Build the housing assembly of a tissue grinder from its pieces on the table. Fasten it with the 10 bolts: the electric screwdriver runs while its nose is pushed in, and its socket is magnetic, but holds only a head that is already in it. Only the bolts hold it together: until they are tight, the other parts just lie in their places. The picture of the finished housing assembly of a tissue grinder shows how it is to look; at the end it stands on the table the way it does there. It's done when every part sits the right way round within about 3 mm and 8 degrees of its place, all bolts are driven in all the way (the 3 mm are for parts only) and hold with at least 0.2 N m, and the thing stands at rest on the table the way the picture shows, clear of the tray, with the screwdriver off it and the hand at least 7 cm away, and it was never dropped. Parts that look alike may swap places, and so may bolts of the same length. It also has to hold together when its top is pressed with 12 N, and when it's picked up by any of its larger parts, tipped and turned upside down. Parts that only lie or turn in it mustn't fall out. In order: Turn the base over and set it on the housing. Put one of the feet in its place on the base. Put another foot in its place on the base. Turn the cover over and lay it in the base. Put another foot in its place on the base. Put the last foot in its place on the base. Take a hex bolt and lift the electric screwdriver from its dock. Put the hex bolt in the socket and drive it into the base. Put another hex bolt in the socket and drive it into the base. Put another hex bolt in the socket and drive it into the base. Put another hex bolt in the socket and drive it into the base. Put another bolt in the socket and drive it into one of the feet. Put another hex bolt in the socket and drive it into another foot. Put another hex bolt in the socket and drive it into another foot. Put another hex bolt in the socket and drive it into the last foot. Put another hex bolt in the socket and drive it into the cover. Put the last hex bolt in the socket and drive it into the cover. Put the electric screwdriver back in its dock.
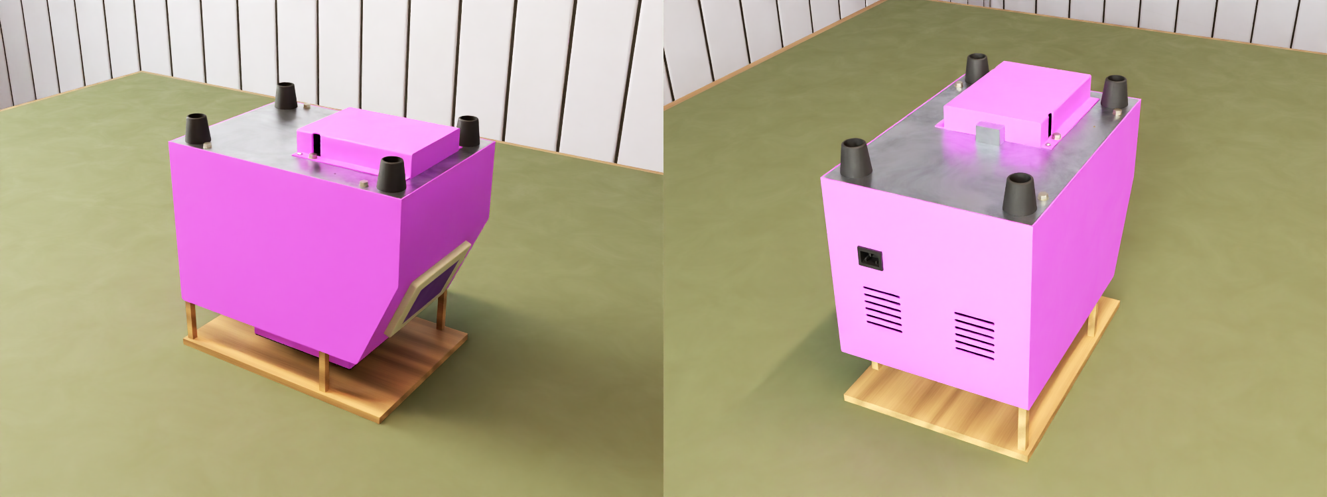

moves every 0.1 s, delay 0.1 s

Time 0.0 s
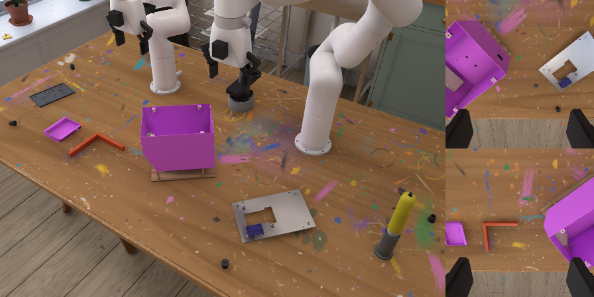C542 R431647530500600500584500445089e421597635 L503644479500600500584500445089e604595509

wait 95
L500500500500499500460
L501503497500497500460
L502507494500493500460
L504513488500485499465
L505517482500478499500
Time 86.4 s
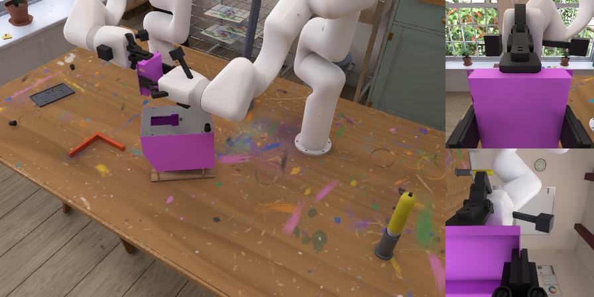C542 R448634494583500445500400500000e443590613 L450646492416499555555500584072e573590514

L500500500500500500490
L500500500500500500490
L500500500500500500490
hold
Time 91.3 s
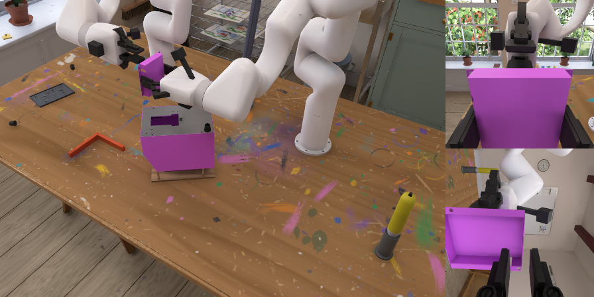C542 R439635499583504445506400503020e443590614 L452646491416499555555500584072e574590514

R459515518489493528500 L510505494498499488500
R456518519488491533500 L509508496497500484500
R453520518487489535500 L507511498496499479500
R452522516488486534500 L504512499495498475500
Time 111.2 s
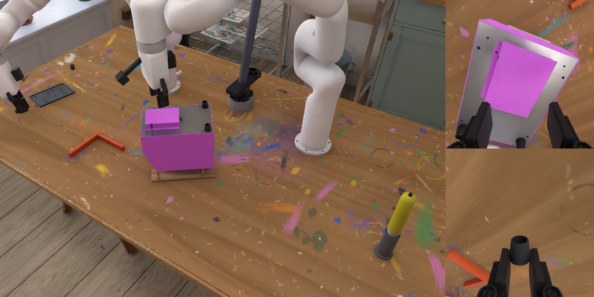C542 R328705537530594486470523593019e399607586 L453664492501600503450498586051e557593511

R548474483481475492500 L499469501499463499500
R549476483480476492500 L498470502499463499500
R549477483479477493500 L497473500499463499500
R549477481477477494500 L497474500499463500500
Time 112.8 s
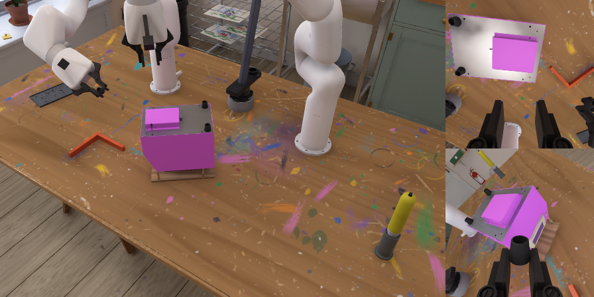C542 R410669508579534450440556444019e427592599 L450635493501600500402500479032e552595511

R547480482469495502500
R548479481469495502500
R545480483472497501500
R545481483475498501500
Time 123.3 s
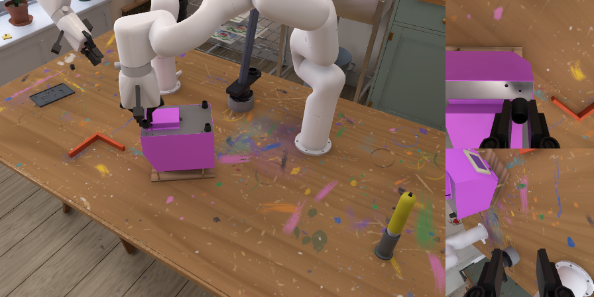C542 R389675566559569459458570557034e448591609 L444674476500600501401500490015e546598505

R470515544526524500500
R471516544525525501500
R470514543523526502500
R470512543522527503500
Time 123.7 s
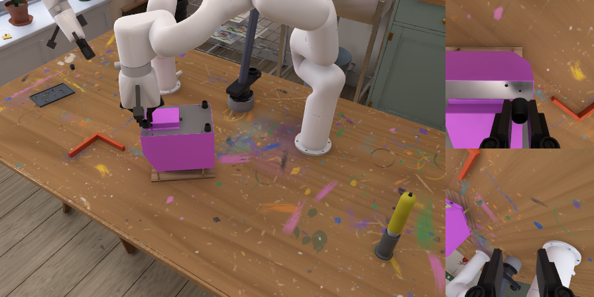C542 R375682586545584469489540591034e446590608 L444674476500600501401500490015e546598505

R469512542521528503500
R468513540520528504500
R468516541519529505500
R467517543518531506500
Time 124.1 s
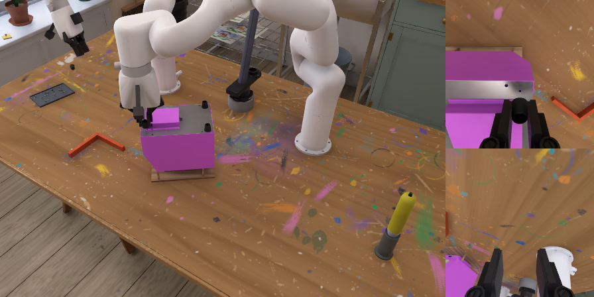C542 R363687604530593478527513595034e443590608 L444674476500600501401500490015e546598505

R469519543517531506500
R469520545516531507500
R469519545514531508500
R469517545512531509500
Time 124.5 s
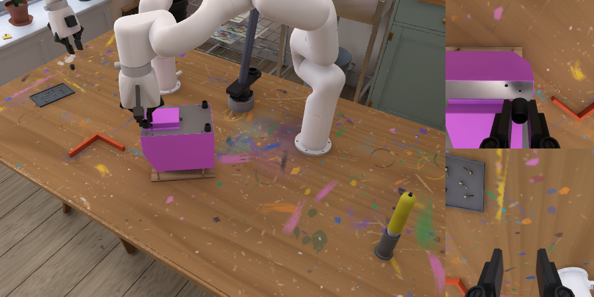C542 R350695622515598489566498575034e436590610 L444674476500600501401500490015e546598505

R471516541510527509500
R473518539509523508500
R478518532506516506500
R482516526504511505500
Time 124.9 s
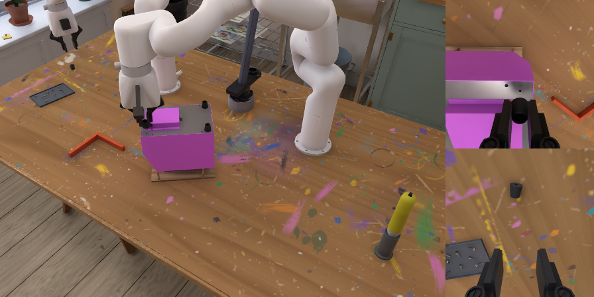C542 R340701636505600497585497552034e430591612 L444674476500600501401500490015e547598505

R486512519502506504500
R491509510501502502500
R494504505501501501500
hold
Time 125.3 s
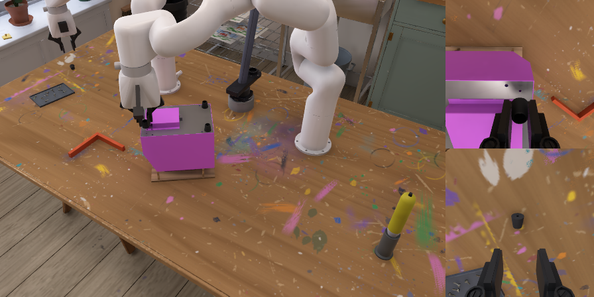C542 R335706644501600500589499545034e422592614 L444673476500600501401500490015e546598505

hold
hold
hold
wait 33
R500501501501500500500 L500501500
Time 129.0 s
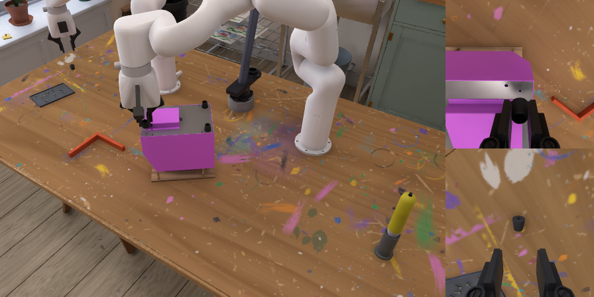C542 R335706643501600500590500545034e422592614 L444674476500600501401500490015e546599505

R498504502502500501500 L500503500
R497509504503501502500 L500506499
R496515507505502502500 L501510499499500500500
R495518508506502503500 L501511499
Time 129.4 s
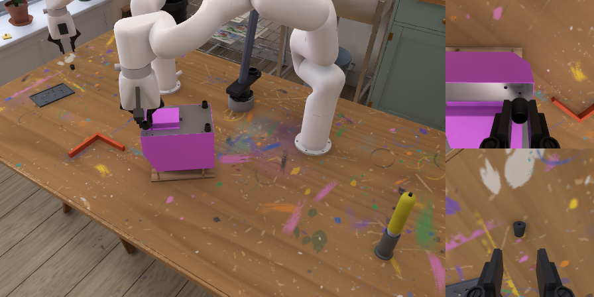C542 R334708645499600503590500544034e421593615 L444675476500600501401500490015e546599505

R496519507506501503500 L500509500
R497517507505501503500e491504506 L499507499
R498514505 L500507499
R499509502 L500505499
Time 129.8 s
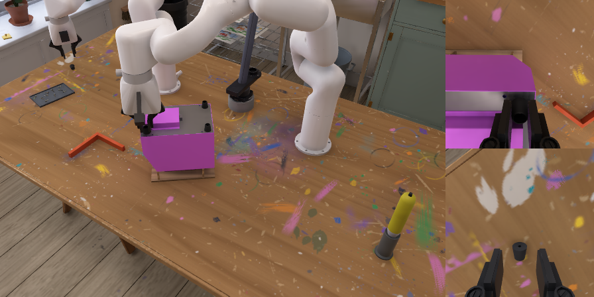C542 R333716648496599511591500542034e416595617 L444679476500600500401500490015e546599504

L500503499
L500504499
L500505499
L500505499500500500515
L500505499500500500514
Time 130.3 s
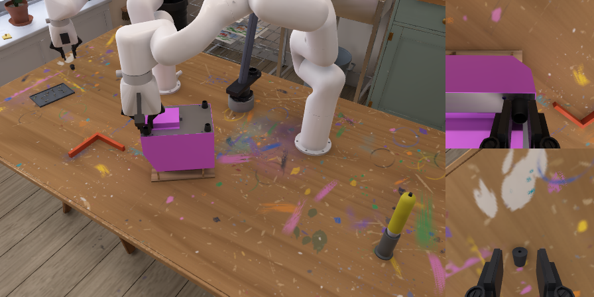C542 R333717648495599511591500542034e415595617 L444679476500600500401500490015e546599504

hold
hold
hold
hold
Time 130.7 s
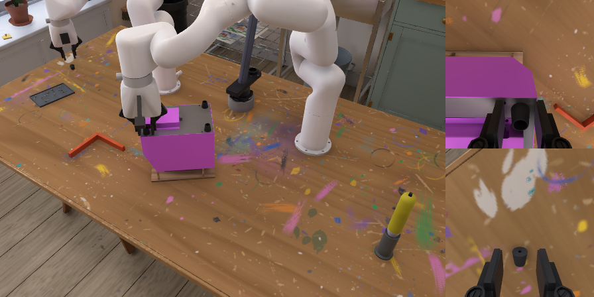C542 R333717648495599511591500542034e415595617 L444681476500600500401500489029e545599504

hold
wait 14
R500501500
R500504500
R501507500
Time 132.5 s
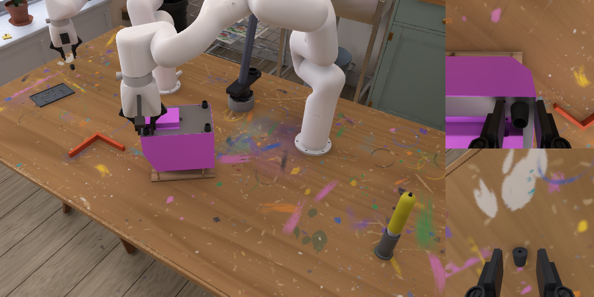C542 R333718648495599511591500542034e415595617 L444681476500600500401500490030e546599504

R501512500501500500500
R500514500
R500516499
R500513500
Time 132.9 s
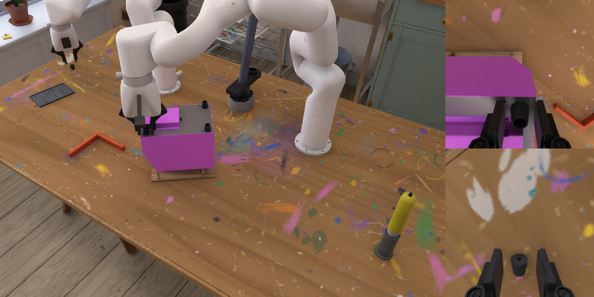C542 R333723648495599512591499542034e412596618 L444681476500600500401500490030e546599504

R500511500
R501508501
R500505501
R500503500
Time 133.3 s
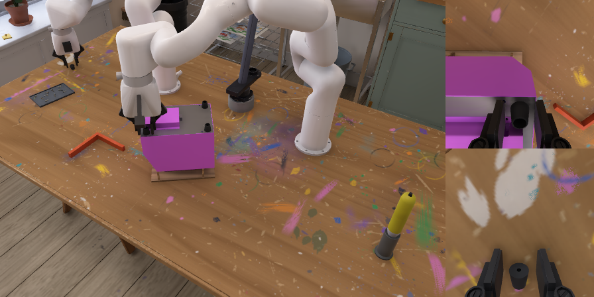C542 R333727648495599512591499542034e409597619 L444681476500600500401500490030e546599504

hold
R500500500
R500500500500500500466
hold
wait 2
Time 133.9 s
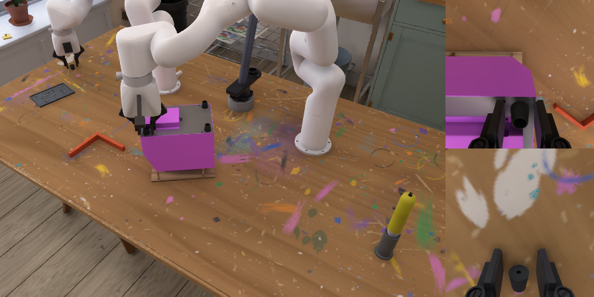C542 R333727648495599512591499542031e409598619 L444681476500600500401500490030e546599504

hold
hold
hold
hold
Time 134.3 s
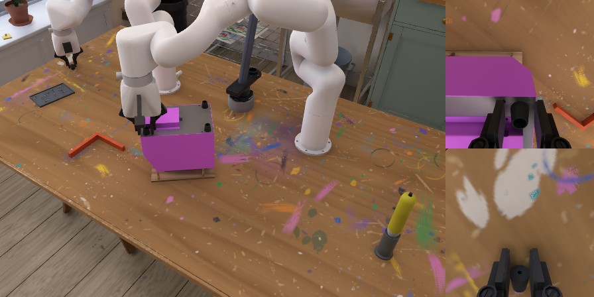C542 R333727648495599512591499542019e409598619 L444681476500600500401500490030e546599504

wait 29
L500499500
R500498500 L500497500
R500496500 L500493500
R500491500 L500489500
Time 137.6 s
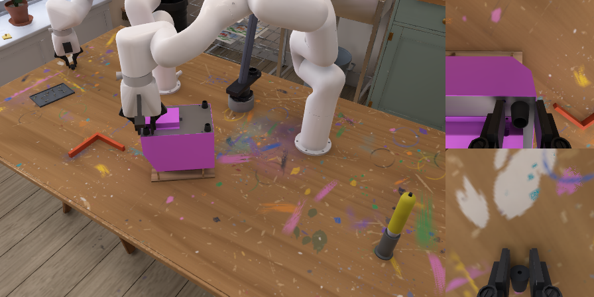C542 R333727648495599512591499542018e409598619 L444680476500600500401500490030e546599504

R501488498 L500483500500499500500
R503481493 L501476502500495500500
R508477487 L502470504500490500505
R512471481 L502466506500483500500
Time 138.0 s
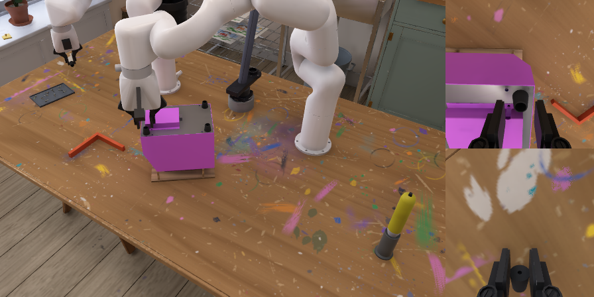C542 R334721646495599512591500542018e416595616 L445672476500600500401500485030e547598505

R518469474 L503462508500475499500
R523466468 L503457511500469500500
R528467465 L504457514500466499500
R529471463 L504455513500466499497
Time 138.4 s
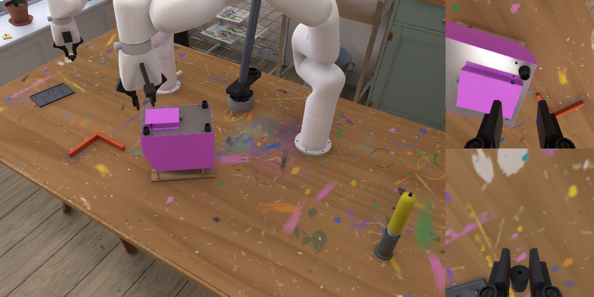C542 R341709637495599512591500542018e429591612 L445658480500600500411500455035e549597507

R530476462 L503455516500470499500
R530480460e547504487 L505457519500477499500
R530479458499500499500 L507460521500483499500
R531480458498499497500 L507467519500490500500
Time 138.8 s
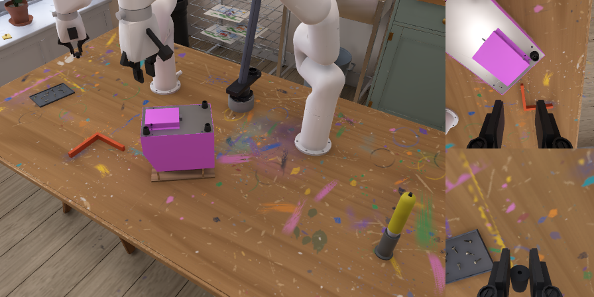C542 R354697619494599512591500542018e456592605 L448637487500600500440500420031e549597510

R532481459496499495500 L506477516
R532482459495497492500 L505487512
R532483459493496489500 L503493508
R531482458491495486500 L501498503
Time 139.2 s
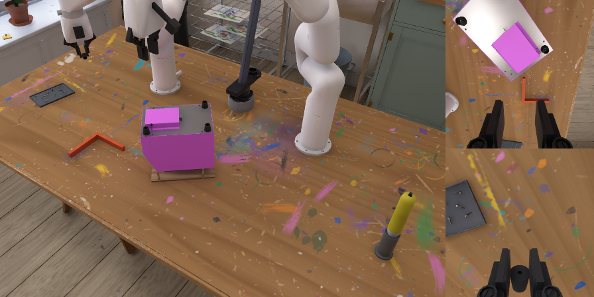C542 R366691605499600508590497544018e467595605 L450629493500600499445499417031e549596511

R531481456489495484500
R534482454487495483500
R534484455487495483500
R534485454486494483500 L500500500
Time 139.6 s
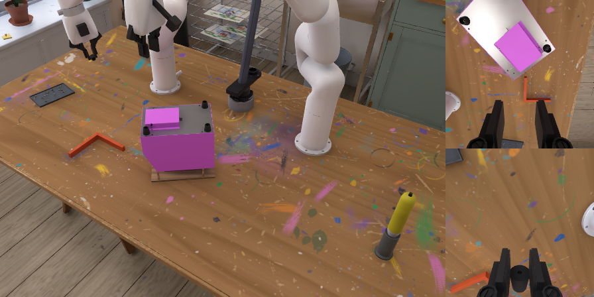C542 R379683587519598496585486551018e470596609 L450628494500600500445500417031e549596511

R532485454486494483500e487495503
R531485455485495484500
R531485455485495484500
R531484455485495484500
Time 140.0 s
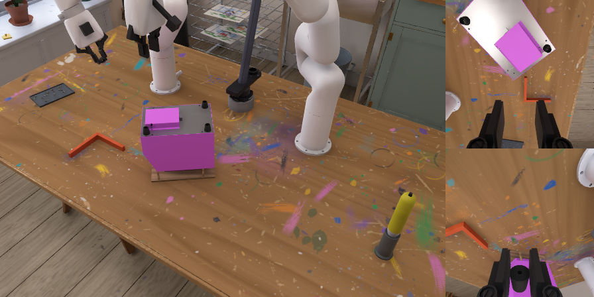C542 R393677568541589480576479561018e467595611 L450628494500600500445500417031e549596511

R532483454485495485500
R533481454484496486500
R534480454483497485500
R532480456483497485500
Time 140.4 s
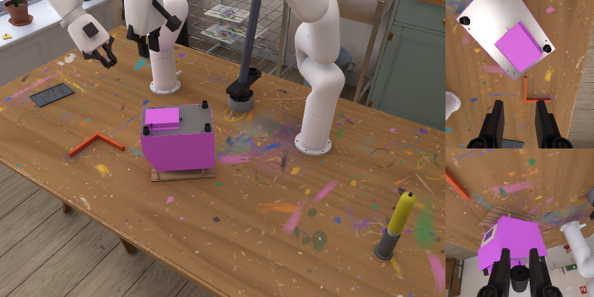C542 R409669548561571466566478572018e461593613 L450628494500600500445500417031e549596511

R531480456483497486500
R529481456483498486500
R529482455483498486500
R530482456483499486500
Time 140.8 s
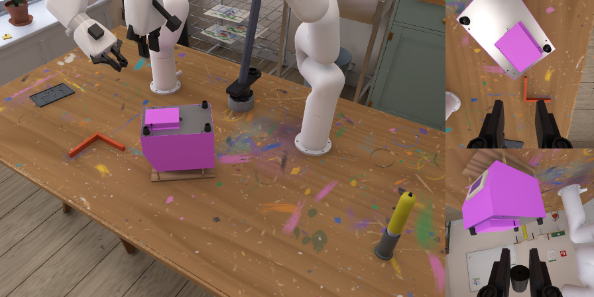C542 R420662532573552456559482578018e457592614 L450628494500600500445500417031e549596511

R530481456483500487500
R530483457483500487500
R529486458483501487500
R532486459484501488500
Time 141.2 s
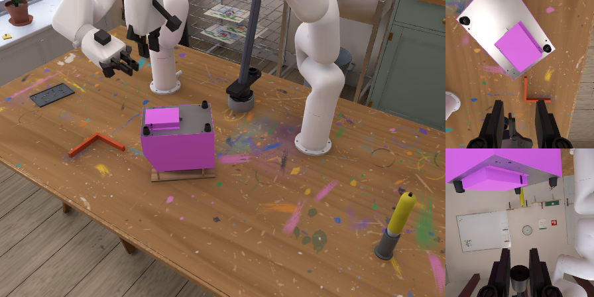C542 R432654514582527449555490583018e451591612 L450628494500600500445500417031e549596511

R530484462487501490500
R525484467490501492500
R518487474493502494500
R512491482495502496500
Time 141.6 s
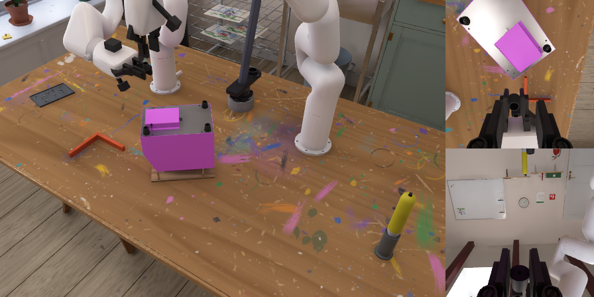C542 R445648499584505446554498584018e445590607 L450628494500600500445500417031e549596511

R507494490497501498500
R502497495
hold
hold
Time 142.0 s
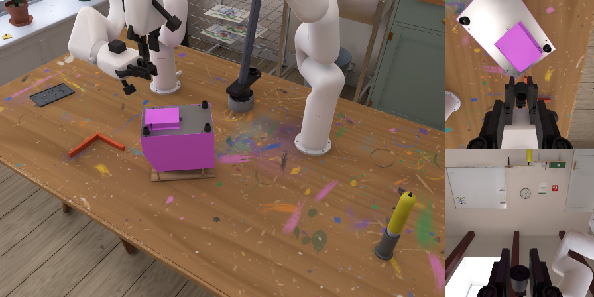C542 R449645494584499445555500584018e444590606 L450628494500600500445500417031e549596511

hold
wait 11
L500502500
L500504500
L500509499
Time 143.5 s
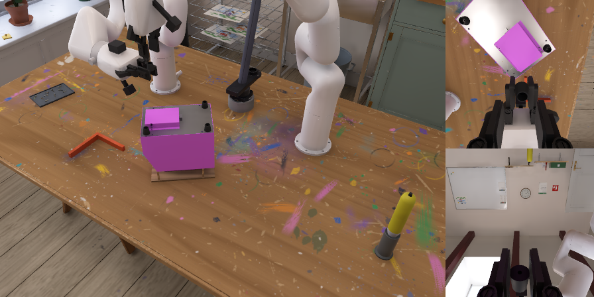C542 R448645494584499445555500584018e444590606 L450629494500600500445500417031e549596511

L499512498
L499515498
L500515499
L500512499
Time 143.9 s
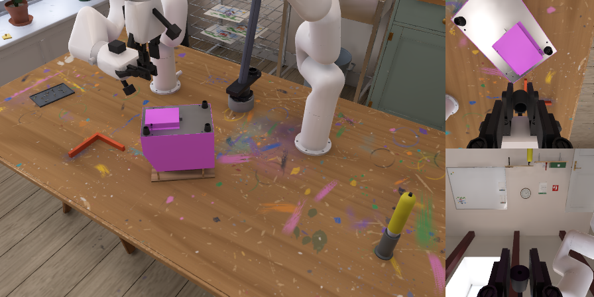C542 R448645494584499445555500584018e444590606 L450634493500600500445500417032e551596511

L500510500
L500505500
L499502501
hold
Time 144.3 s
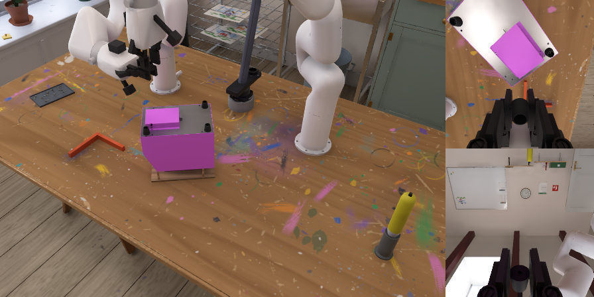C542 R448645494584499445555500584018e444590606 L450637493500600500445500417032e552595512

hold
L500500500500500500468
hold
hold
hold
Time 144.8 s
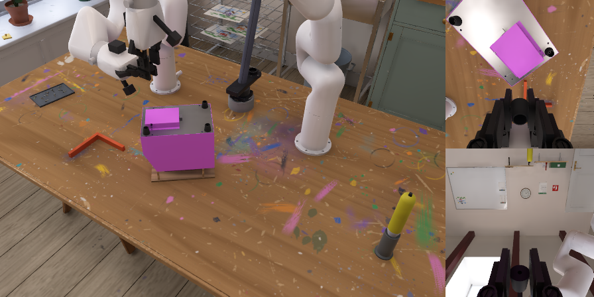C542 R448645494584500445555500584018e444590606 L450638493500600500445500417028e552595512

hold
hold
hold
hold
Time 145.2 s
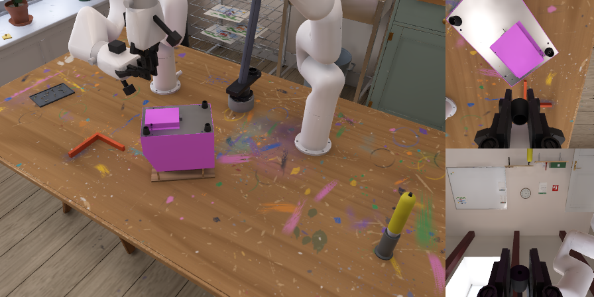C542 R448645494584499445555500584018e444590606 L450638493500600500445500417017e552595512

hold
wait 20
R500500500500500500515
hold
hold
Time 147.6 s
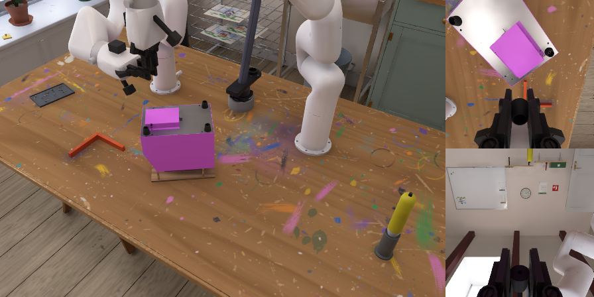C542 R448645494584499445555499584018e444590606 L450637493500600500445500417016e552595512

hold
hold
hold
hold
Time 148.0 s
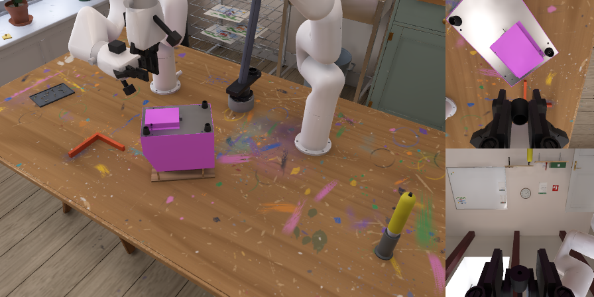C542 R448645494584499445555499584033e444590606 L450637493500600500445500417016e552595512

L501499500
L501497500
R499499501 L500495500
R496499503 L499494501
R492500506 L498495503500503500500
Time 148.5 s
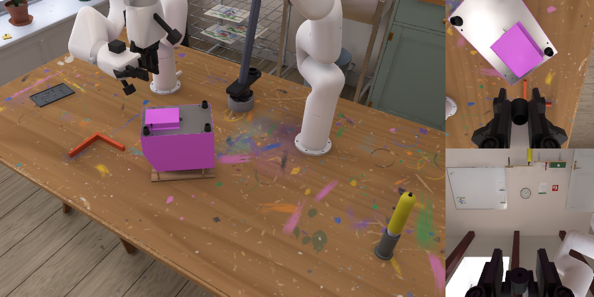C542 R448645494584499445555500584033e444590606 L450636493500600500445500417016e552595512

R486502509500500501500 L496499505500507500500
R479502513501500502500 L494506508500512500500
R473504517503500505476 L492519510500518499500
R469507521505500507500 L490529512500523500500
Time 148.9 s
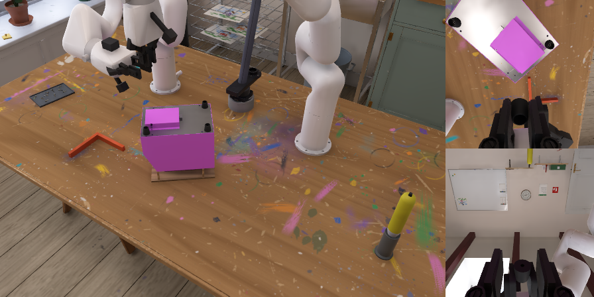C542 R440646500583503445555500583033e444590607 L448638496500600500432500427016e550596511

R465511524506500510500 L489539512500526500500
R462515528508499512500e502500499 L488544513500525501500
R461517531509499513500 L489548512500522501500
R460518533510499514500 L492548511500517501500
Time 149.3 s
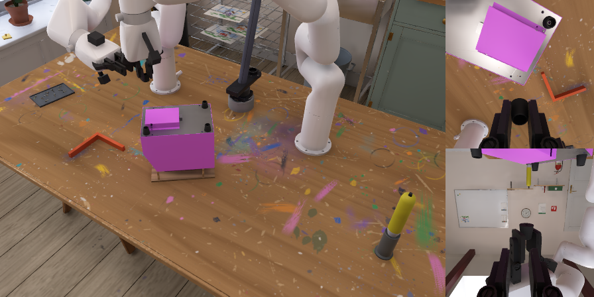C542 R427651509582519446555500583014e445590608 L443653501501600500412500452016e549596512

R461519533510499514500 L494542510500511501500
R459519535510500515500 L495535508500506501500
R461520534510499515500 L497525505
R461520534510499515500 L499516503
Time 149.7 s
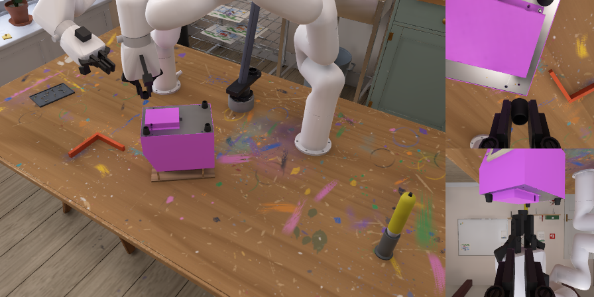C542 R411659523576542449556500583009e444590608 L441670504500600500406500465016e547597511

R463520533510499514500 L500509502
R461519534510500515500
R461518532510500515500
R461520532510499515500
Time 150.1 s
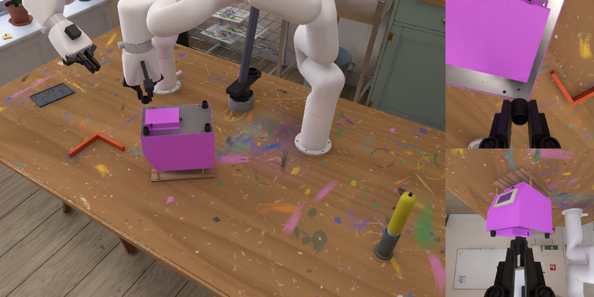C542 R395667537565562456555500583009e443590608 L441673505500600500406500465016e547597512

R460522534510499515500
R460521534510500515500
R460520533510500515500
R458520533510500515500
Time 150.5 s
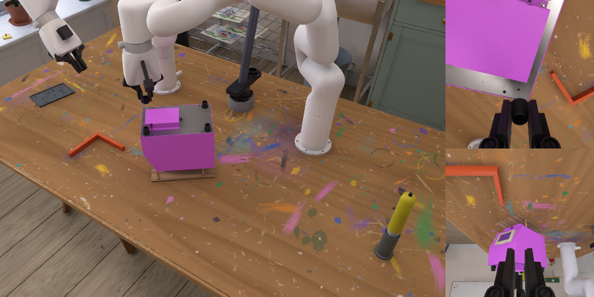C542 R378675551551579466555500583009e441590608 L441673505500600500406500465016e547597512

R460521532510500514500
R461521532510500515500
R461523533510500515500
R461524533510500515500
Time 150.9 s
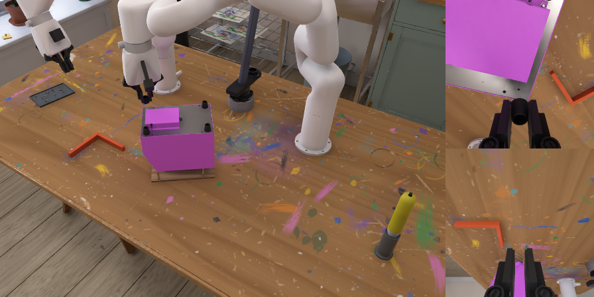C542 R362684564533592478555500583009e438590607 L441673505500600500406500465016e547597512

R461524533510500515500
R459524533510500515500
R461525530510500514500
R463525528509500513500
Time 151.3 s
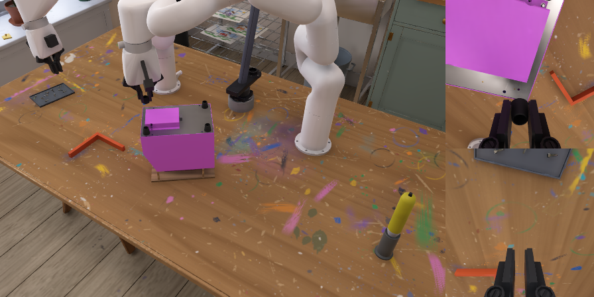C542 R345693578515598490555500583009e433591607 L441673505500600500406500465016e547597512

R468524525507499511500
R473521522504500508500
R481516515503500505500
R488511510
